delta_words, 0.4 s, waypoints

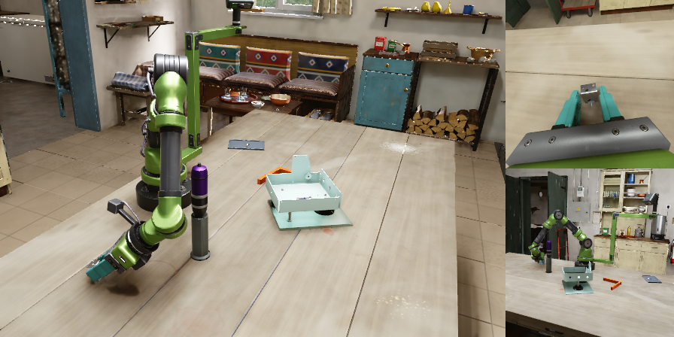R -311 572 722, -75 65 13, 16 0 99, 36. Camera 1361, 2 41 91, 100 -4 0

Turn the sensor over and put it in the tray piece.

R left 4 down 2 away 1 tipaway 0 open 1
